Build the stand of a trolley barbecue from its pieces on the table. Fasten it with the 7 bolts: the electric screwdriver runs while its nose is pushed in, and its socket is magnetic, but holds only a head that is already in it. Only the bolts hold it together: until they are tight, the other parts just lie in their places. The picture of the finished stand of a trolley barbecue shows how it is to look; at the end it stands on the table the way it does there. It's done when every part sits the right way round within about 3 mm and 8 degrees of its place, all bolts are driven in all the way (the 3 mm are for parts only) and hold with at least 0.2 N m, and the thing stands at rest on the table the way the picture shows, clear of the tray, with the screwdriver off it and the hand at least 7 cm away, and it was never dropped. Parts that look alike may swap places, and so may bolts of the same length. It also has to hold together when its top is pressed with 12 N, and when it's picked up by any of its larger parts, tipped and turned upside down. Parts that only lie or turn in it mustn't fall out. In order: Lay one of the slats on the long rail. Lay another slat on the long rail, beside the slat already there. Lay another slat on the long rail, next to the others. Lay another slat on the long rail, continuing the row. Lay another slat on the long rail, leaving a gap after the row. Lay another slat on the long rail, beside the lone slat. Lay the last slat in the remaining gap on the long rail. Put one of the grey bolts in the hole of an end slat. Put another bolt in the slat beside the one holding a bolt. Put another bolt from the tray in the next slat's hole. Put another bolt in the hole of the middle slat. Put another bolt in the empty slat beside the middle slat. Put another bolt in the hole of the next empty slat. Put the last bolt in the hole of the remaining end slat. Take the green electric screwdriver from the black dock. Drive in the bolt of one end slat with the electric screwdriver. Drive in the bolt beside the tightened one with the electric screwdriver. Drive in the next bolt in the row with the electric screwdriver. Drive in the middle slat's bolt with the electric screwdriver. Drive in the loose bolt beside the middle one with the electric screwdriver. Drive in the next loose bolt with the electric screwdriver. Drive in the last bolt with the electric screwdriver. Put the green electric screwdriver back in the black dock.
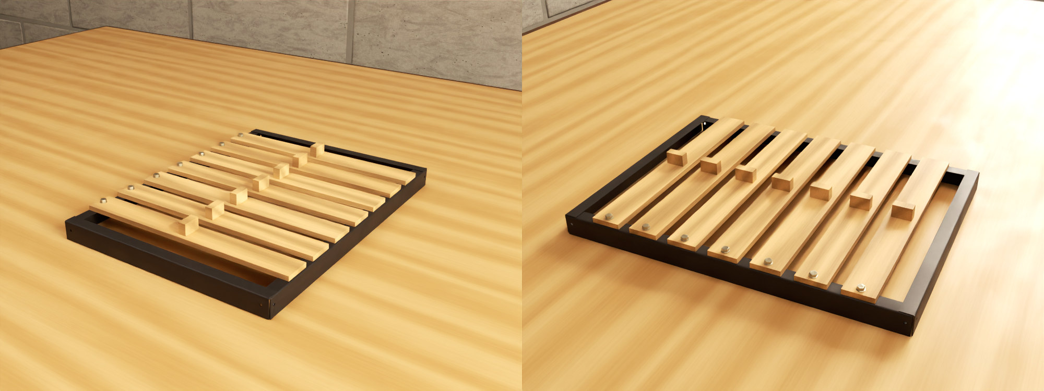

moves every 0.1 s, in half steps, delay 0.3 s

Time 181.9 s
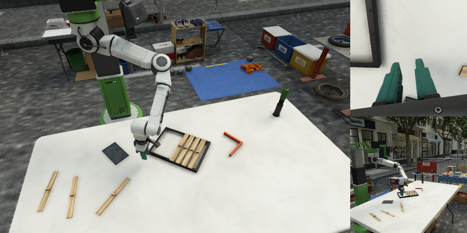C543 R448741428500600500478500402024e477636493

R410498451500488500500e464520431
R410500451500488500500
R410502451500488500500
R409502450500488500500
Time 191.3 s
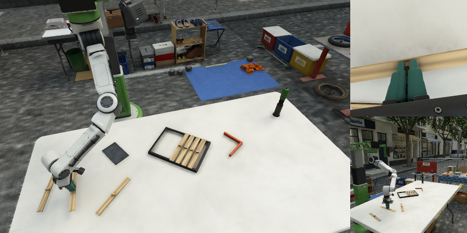C543 R364744384500600499528499404007e420653436

R584494567503446500500e583506572
R584496567501446498500
R584498567500446500500
R584500565500448500500
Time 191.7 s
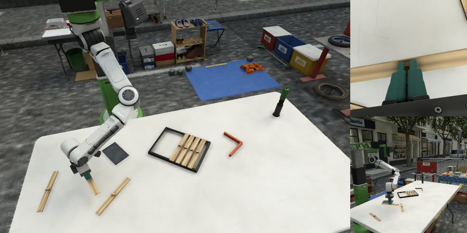C543 R381740397500600500561500421007e441653448

R584500562503448500500e558502587
R583502563503446500500
R583500563500446500500
R581500565500448500500
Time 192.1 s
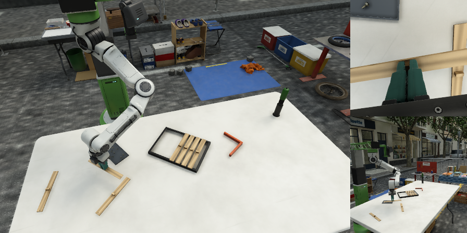C543 R401739413500600499589500455007e456655466

R583502563500448500500e532496596
R583502563501446498500
R584500562501446498500
R584498562502448501500
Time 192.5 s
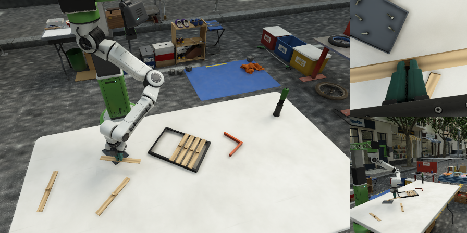C543 R419739426500600500600500493007e466655486

R584496562500448500500
R585496563500448500500
R588496566500448500500e500486591
R587498567500446500500
